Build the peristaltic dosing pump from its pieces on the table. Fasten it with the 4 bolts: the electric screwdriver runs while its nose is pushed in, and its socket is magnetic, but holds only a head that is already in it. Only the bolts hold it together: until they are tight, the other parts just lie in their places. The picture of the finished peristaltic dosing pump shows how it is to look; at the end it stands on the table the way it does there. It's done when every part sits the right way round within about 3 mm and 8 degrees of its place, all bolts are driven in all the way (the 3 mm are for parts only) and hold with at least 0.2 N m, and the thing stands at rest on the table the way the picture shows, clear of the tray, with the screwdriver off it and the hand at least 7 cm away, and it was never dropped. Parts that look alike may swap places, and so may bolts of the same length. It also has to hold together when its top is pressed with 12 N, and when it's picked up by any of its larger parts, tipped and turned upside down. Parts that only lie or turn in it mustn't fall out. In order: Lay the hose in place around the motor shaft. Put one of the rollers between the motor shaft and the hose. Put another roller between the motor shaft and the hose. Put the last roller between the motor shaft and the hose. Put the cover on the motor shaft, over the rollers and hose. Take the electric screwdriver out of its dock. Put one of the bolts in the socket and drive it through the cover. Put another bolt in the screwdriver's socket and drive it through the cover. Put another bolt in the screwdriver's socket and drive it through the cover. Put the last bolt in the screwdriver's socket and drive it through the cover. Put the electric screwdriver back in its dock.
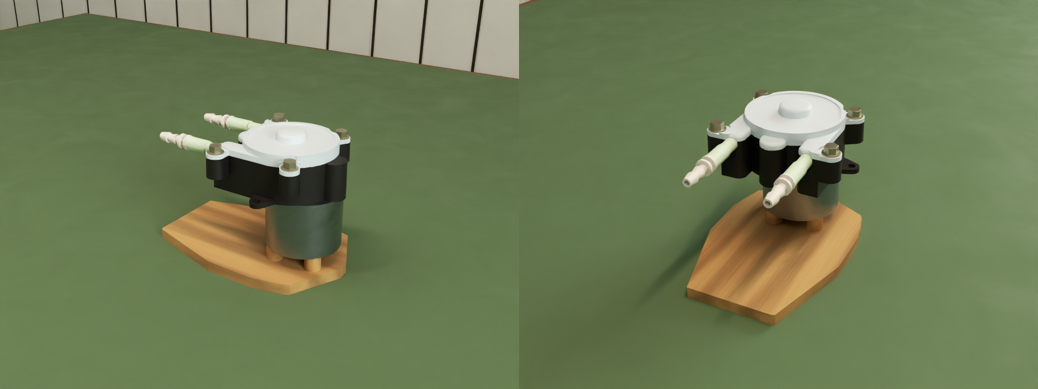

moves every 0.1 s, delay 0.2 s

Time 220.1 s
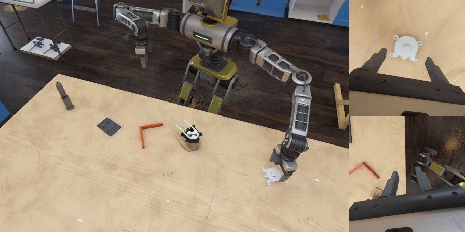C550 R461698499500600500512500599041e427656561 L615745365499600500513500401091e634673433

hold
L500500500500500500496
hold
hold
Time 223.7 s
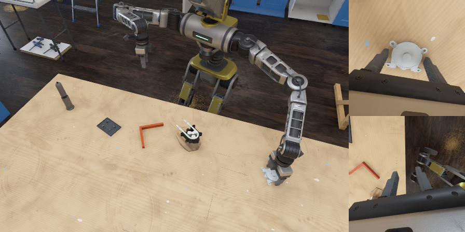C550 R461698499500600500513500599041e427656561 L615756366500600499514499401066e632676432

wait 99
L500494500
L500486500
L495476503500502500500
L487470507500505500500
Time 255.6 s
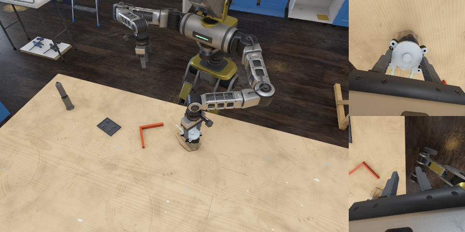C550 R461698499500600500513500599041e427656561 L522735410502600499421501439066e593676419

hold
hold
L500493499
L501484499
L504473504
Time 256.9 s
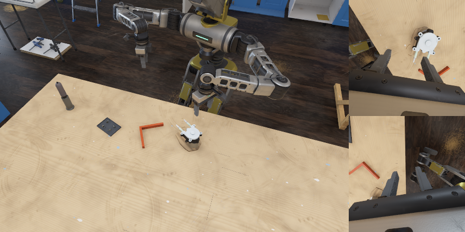C550 R461698499500600500512500599041e427656561 L535708427500600499421500439068e605666419

L515481518
L509489510
L504494505
hold
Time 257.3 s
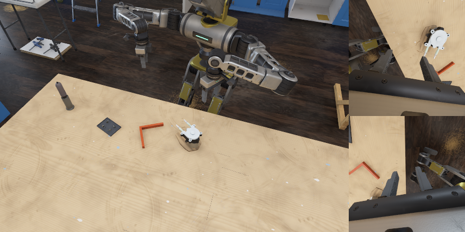C550 R461698499500600500513500599041e427656561 L543697437500600500421500439066e611662421

hold
hold
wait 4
R500500501 L499500500 B495500496
R498500504500501500500 L496500501500501500500 B487500488
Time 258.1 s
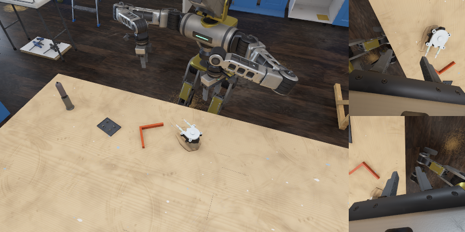C550 R461698499500600500513500599041e427656561 L543697437500600500421500439066e611662421

R497500509500503500500 L492499502500502500500 B478500478
R496499513500504500500 L489499503500504500500 B469501469
R496500514500504500500 L487500503500504500500e488496498 B460502462
R497499514500503500500 L488500504500504501500 B452502455
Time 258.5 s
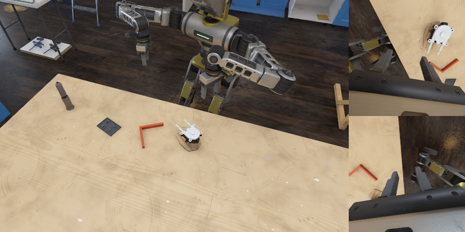C550 R463698510500600500520500598041e435657578 L540697443500600501417501444066e606661424

R497499513500503500500e503500515 L488499505499503501500 B446502449
R497499512500503500500 L488499505499503500500 B441503443
R498501511500503500500 L490500504500503500500 B436504438
R500500510500503501500 L493500504 B433504435
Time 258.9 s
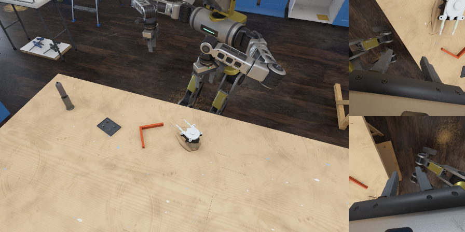C550 R471697540501600500535500594041e451658608 L536697461500600501409500459066e600660431

R500499508 L494499504500502501500 B430504433
R500500505500501500500 L495500503 B429504432
R500500503 L498500502500501500500 B430505432
L500500500 B432505434
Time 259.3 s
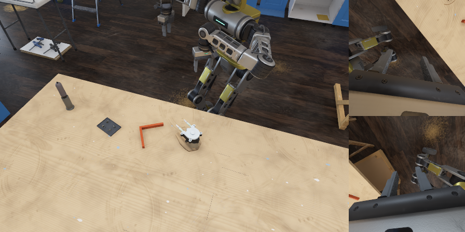C550 R492698581500600500556500583041e488658651 L538697489500600500402500480066e594660446

R500500498 L501500498 B435504436
R500500496 L502500497 B438503440
R498500494500499500500 L503500496500499500500 B443503445
R497500492500498500500 L505501494500498500500 B449503451
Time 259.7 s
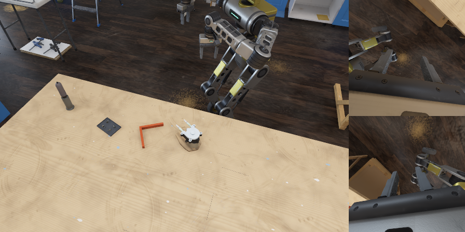C550 R523698614500600500571500570041e533658684 L549697515500600500400500501066e595660462

R497500490500497500500 L506501492500497500500 B457502458
R496500489500497500500 L506500490500497500500 B465501466
R495500488501497500500 L506500490500497500500 B473500474
R494500487501497500500 L507501489500496500500 B482500483
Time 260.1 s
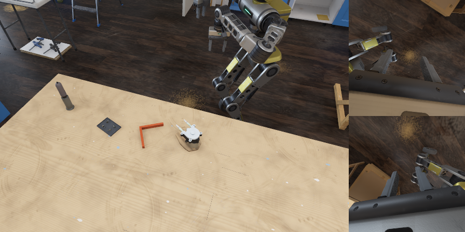C550 R548698632500600499579500561041e568658700 L563697530500600500401500513066e600660472

R494501487500496500500 L508501489500496500500 B492500492
R494501487500496499500 L507501488500496500500 B500500497
R495500489500497499500 L506501491500497499500 B508500499
R498500494500498500500 L504500495 B514500497
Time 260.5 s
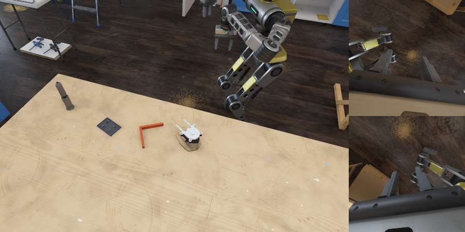C550 R557698633500600500580500560041e577657701 L571697532500600500401500514066e607661472

B521500496
L499500500 B527500494
R499500501 L498500501 B533500493
R500500502500501500500 L498500502 B539499492
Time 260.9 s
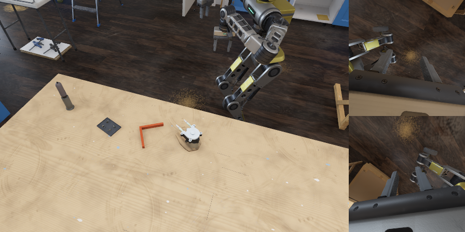C550 R551698630500600500578500562041e570656698 L567697529500600500401500512066e604661470

L498500502 B545499491
R500501502 L498501501500501500500 B550499490
R500501501 L498501500 B555500489
R501500501 L499500501 B560500488
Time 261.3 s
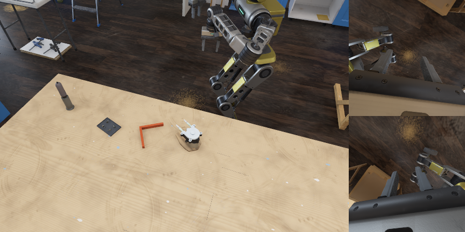C550 R535697631500600500580500560041e557657698 L548697529500600500401500514066e584661469

R500500501500501500500 B563499487
R500500501 L498500501 B566499486
R501500502 L499500501500501500500 B569499486
B572499485
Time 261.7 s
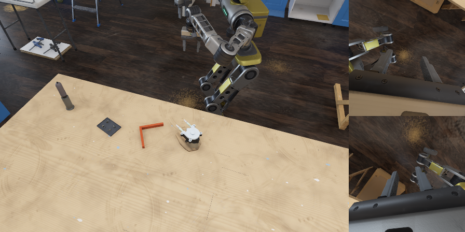C550 R512698631500600500583500556041e536657698 L521697529500600500402500519066e554661468

L499501501 B573499485
B574499485
B574499485
B574499485
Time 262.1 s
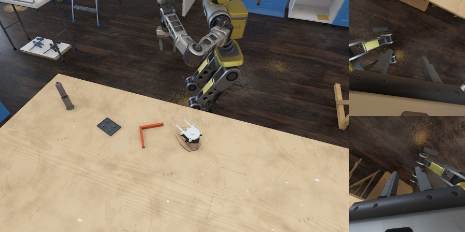C550 R484698633500600500585500552041e511657699 L488697531500600500403500524066e518661468

B573499485
B571499485
B569499486
B566499487
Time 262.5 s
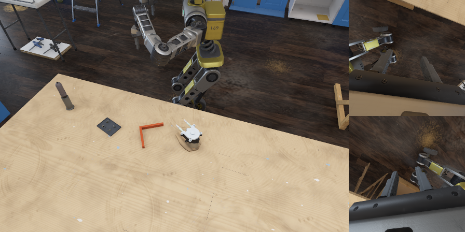C550 R455698636500600500587500549041e485657700 L454697533500600500404500528066e481661469

R500500499 L501500499 B563499487
B559499488
R500500499 L501499499 B555500489
R499500499 L501499499500499500500 B550500490
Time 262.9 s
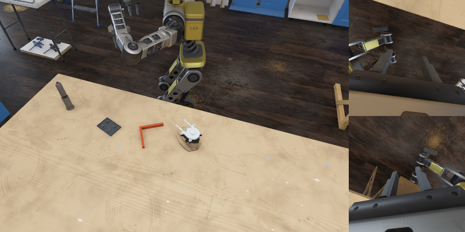C550 R428698639500600500589500545041e461657702 L423697537500600500405500532066e448661472

L501500498 B544500491
R500500499500499500500 B539499492
R500500499 L502500499 B533500493
R499500499 B527500494
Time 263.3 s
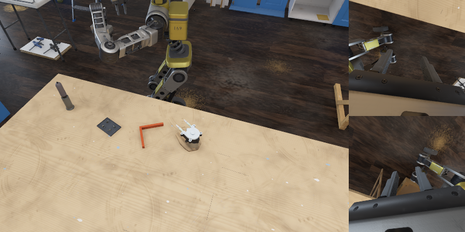C550 R408698642500600500591500542041e442657704 L400697540501600500406500534066e423661475

R499499498 L502499498500499500500 B520500496
R500499498500499500500 L502499498 B514500497
R500500499 L502500498 B507500499
R499500499 L501500498
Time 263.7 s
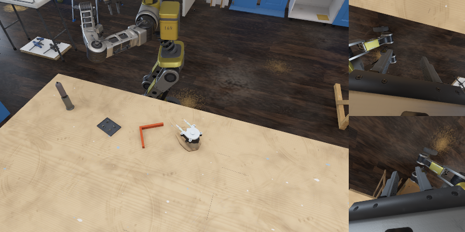C550 R396698644500600500591500541041e431657706 L388697542501600500406501535066e410661476

R499500498 L501500498501499501500
L501500499
R500500499500499500500
hold
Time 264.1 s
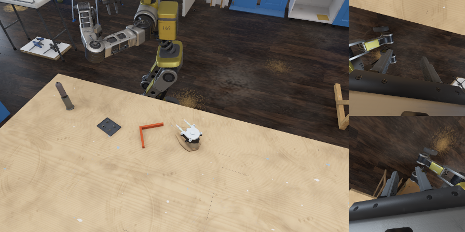C550 R394698644500600500591500542041e429657705 L386697541500600500406500534066e409661475

hold
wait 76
L499500499500499500500
L498499497500498500500
L493497490500495500500
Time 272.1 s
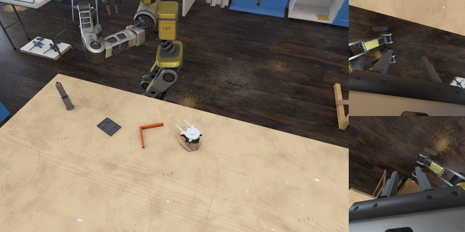C550 R394698643500600500590500543041e429656705 L386697541500600501406500534066e409661475

L488495482500490500500
L482493473500485500500
L477490465500480500500
L475490460500478500500
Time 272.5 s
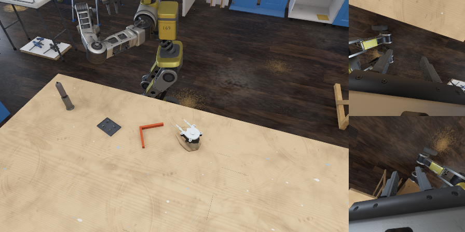C550 R394698643500600500590500543041e429657705 L383695536500600501403500524066e413661472

L473491458500477500500
L473491458499477500500
L474491458499477501500
L474490458499477501500
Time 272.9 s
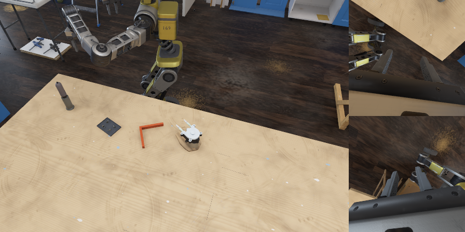C550 R394698643500600500590500543041e429657705 L371691519500600501400500491066e418662469

L472489458500477500500
L472490457500477500500e497492503
L472492455499477500500e497488503
L473491455499477501500
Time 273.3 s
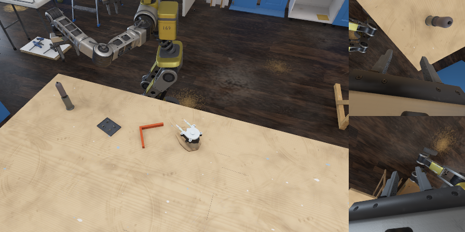C550 R394698643500600500590500543041e429657705 L361687503500600501408500462066e418661468

L472491458499477501500
L477497466499481501500
L484506477499487501500
L492512487499493501500
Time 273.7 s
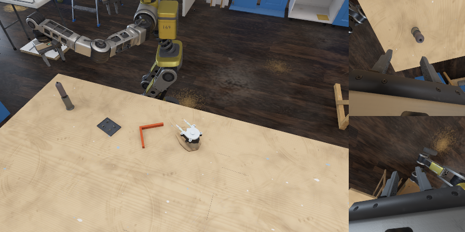C550 R394698643500600500590500543041e429656705 L350684484500600501426500433066e415657471

L497512495
L500508500
hold
hold
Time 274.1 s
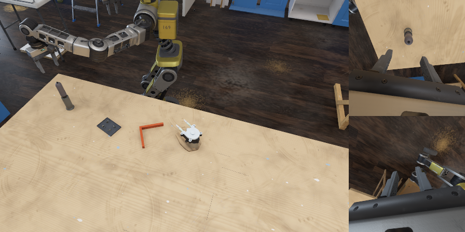C550 R394698643500600500590500543041e429656705 L345688477499600500435499424066e414658472

L500500500
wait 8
L500501500
L500503500
L500507500500500499503
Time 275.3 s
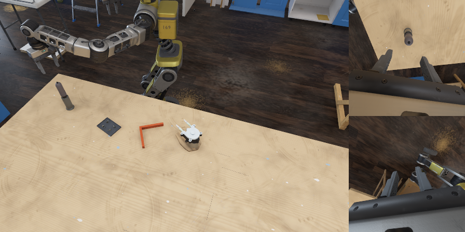C550 R394698643500600500590500543041e429656705 L346688477499600500435499424066e414658472

L501513499
L501521497500500500491
L501527496
L502530496500500500497
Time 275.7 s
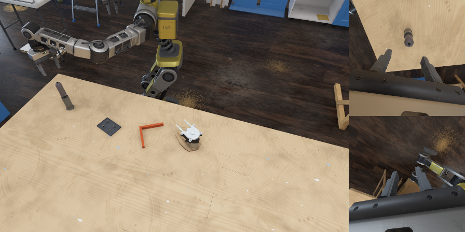C550 R394698643500600500590500543041e429656705 L346694477500600500435500424060e415660471

L502530496
L502529496500500500497
L501529497
L501529498500500500497
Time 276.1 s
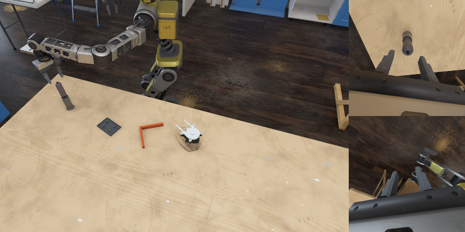C550 R394698643500600500590500543041e429656705 L347705475500600500435500424054e417663469

L501529499
L500526500
L500522500
L500515500
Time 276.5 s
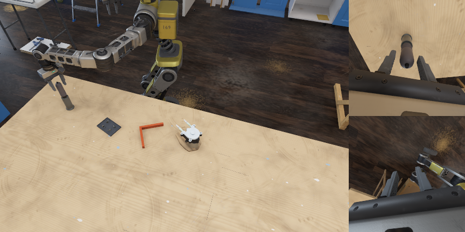C550 R394698643500600500590500543041e429656705 L347717475500600500435500424051e419667468

L500508500
L499503500500500500503
hold
L500500500500500500494
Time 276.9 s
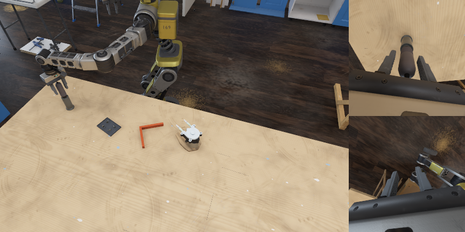C550 R394698643500600500590500543041e429656705 L347723475500600500435500424051e419669468

L500500500500500501460
L500500500500500501460
L500500500500500500490
L500500500500500500490
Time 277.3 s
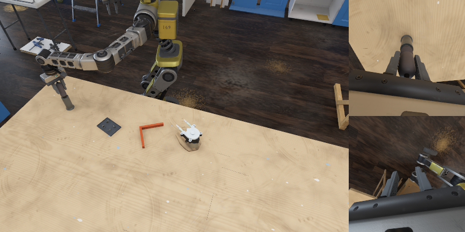C550 R394698643500600500590500543041e429656705 L347723475499600500435499424032e419669468

L500500500500500500490
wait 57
L500498500
L500496500
L499487500
L499478500
L499468501
